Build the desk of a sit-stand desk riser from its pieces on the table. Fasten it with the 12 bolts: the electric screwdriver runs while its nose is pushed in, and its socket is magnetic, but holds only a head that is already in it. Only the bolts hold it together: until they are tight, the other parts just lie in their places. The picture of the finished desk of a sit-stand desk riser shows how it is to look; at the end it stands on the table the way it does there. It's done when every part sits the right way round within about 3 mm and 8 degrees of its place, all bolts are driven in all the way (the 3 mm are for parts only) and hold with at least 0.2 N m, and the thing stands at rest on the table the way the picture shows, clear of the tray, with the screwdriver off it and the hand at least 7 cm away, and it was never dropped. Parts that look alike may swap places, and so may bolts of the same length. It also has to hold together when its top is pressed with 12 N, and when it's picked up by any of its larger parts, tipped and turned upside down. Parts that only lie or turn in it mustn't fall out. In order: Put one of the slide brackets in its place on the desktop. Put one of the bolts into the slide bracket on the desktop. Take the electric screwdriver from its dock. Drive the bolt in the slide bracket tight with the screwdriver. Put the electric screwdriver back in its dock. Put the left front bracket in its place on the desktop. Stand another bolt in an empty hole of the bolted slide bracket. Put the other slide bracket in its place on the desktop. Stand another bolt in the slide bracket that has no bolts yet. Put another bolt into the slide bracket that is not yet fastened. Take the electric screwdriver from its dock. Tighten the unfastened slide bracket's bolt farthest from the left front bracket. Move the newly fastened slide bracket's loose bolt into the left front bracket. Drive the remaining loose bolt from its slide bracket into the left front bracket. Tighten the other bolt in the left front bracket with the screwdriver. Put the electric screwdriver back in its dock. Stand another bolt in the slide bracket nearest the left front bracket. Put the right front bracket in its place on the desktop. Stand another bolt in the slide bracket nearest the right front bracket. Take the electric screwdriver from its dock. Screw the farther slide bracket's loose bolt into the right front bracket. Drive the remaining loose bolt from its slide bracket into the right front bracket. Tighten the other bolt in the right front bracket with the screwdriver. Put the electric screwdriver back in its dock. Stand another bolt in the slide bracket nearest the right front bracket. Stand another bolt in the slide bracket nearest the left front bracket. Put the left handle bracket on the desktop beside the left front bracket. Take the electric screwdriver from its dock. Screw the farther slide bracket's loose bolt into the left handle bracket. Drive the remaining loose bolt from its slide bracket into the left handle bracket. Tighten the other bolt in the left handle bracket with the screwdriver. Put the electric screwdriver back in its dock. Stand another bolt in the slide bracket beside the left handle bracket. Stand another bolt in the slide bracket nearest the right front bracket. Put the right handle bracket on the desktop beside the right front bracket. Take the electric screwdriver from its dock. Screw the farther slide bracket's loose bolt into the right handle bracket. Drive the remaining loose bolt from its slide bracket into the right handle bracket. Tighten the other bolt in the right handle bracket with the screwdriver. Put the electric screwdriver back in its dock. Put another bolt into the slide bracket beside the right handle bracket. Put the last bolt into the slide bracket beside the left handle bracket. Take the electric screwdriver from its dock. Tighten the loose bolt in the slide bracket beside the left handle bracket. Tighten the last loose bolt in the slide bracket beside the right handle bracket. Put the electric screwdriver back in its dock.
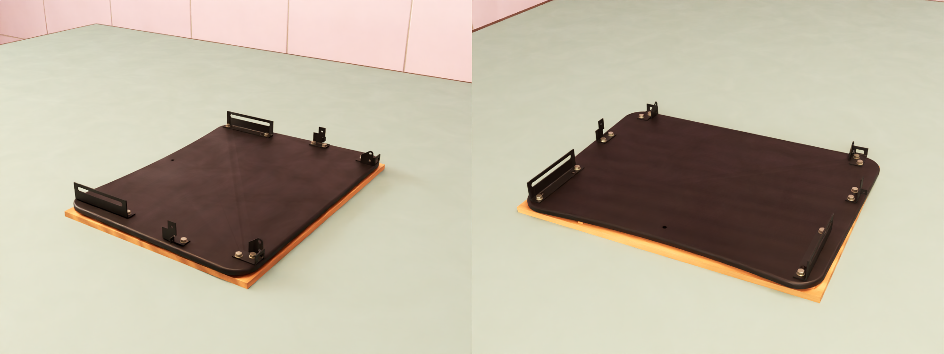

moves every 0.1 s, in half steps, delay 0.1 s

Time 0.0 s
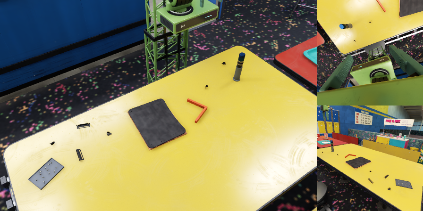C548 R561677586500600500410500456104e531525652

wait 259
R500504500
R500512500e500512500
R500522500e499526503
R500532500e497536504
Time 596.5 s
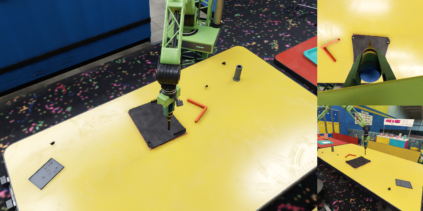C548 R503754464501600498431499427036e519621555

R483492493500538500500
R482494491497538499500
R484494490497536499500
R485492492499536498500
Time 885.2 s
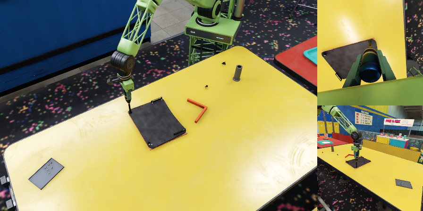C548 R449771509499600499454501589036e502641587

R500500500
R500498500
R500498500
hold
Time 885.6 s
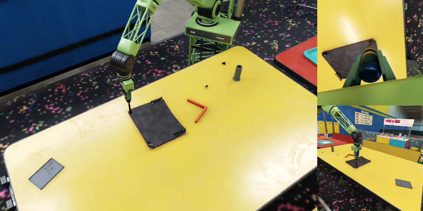C548 R449771509499600499454501589036e502641587

R500498500
hold
hold
hold
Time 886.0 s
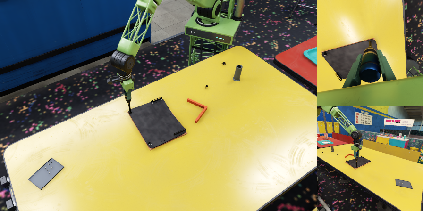C548 R449771509499600499454500589036e502641587

hold
hold
hold
hold
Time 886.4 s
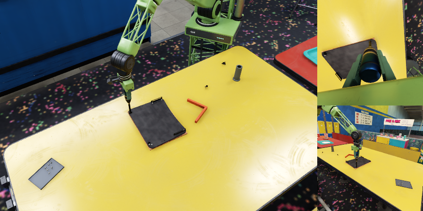C548 R449771509499600499454500589036e502641587

hold
hold
hold
hold
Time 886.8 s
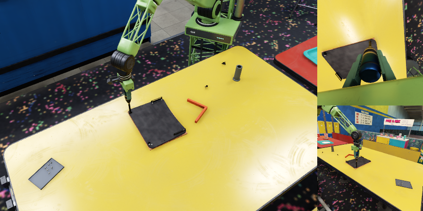C548 R449771509499600499454500589036e502641587

hold
hold
hold
hold
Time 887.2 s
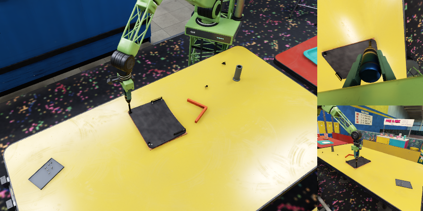C548 R449771509499600499454500589036e502641587

hold
hold
hold
hold
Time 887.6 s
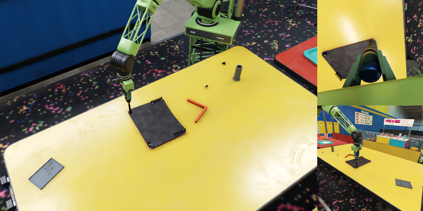C548 R449771509499600499454500589036e502641587

hold
R500500500
R500502500
R503502501
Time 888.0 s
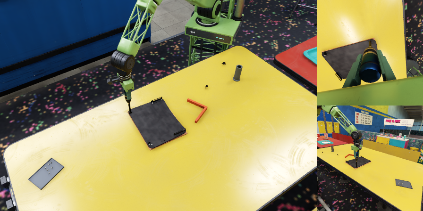C548 R449771509499600499454500589036e502641587

R505502502
R505502502499500503500
R506502504
R508500503498500501500
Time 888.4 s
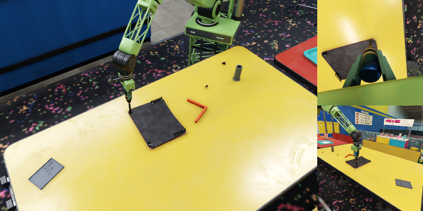C548 R450771509496600498454500589036e503640587

R509500505499500503500
R511500504499500503500
R512500506499500503500
R512502507497500504500
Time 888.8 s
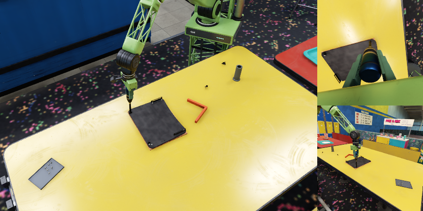C548 R451771510492600496454500589036e506638588

R512502507497500504500
R514502507497500504500
R514504507499500503500
R514504507497500504500
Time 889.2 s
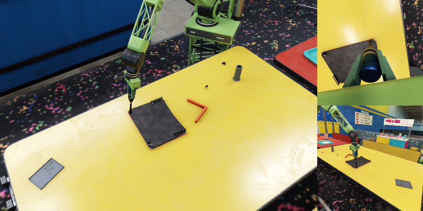C548 R454771511485598492453500588036e509634589

R514504507497500504500
R514504507497500504500
R512506506497500504500
R512504507496500502500
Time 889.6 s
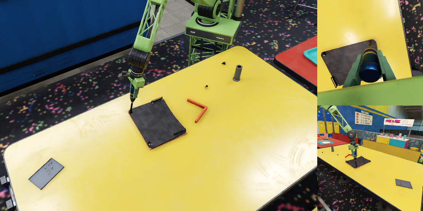C548 R456772512477597489454499589036e512631590

R512506506495500504500
R512506506497500504500
R511506504497500504500
R510506506496498502500
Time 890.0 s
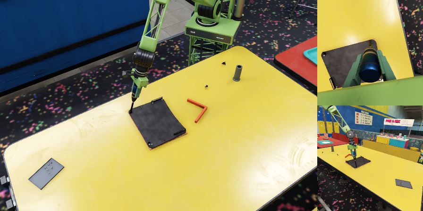C548 R458772513471595486454499589036e515629591

R509506505496498502500
R507506505496500502500
R508504503496500502500
R506504504498500501500
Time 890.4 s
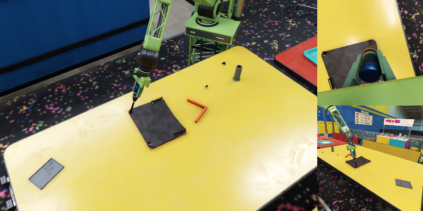C548 R460773514466592483453500588036e517627591

R505504502498500501500
R504504503498500501500
hold
R500502500500500500500
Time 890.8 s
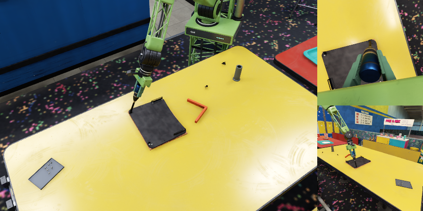C548 R460773514464591481454500589036e519627591

hold
hold
R500500500
R500496500
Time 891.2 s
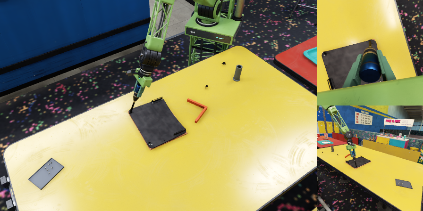C548 R460773514464591481454500589036e519627591

R500494500
R499490503
R498488505
R497488508
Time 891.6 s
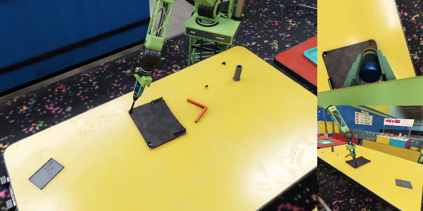C548 R460772515464592481454500589036e519626592

R497492508
hold
hold
hold
hold
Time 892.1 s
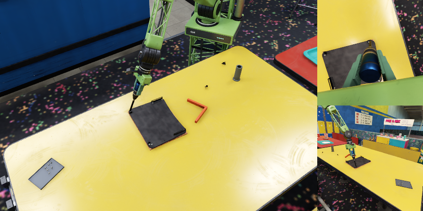C548 R460771516464591481454500589036e519625593

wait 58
R503488501
R504476505
R513464509501500497500
R523460511503500492500
R534458515506500484500
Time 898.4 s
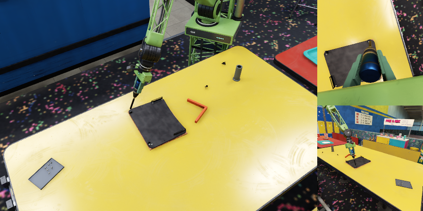C548 R461767517465592482454500589036e520622595

R541460520509500478500
R547472524512500474500
R553486528515500471500
R550500525516498473500
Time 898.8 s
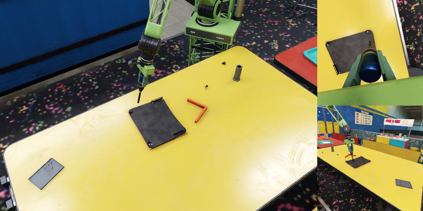C548 R469759521479597488454501589036e523617600

R543510520515498475500
R531516514511500481500
R518518509507500488500
R507514505
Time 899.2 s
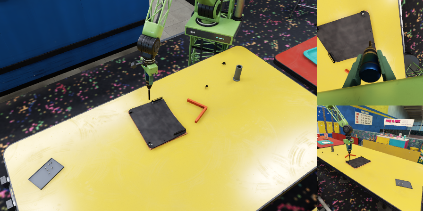C548 R479760525496600497453501588036e522618599

hold
hold
hold
hold
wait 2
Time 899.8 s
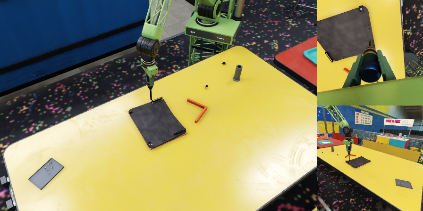C548 R480762526499600499453501588036e521619598

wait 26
R503498501
R505502502
R508506503
R508510503
R508510503
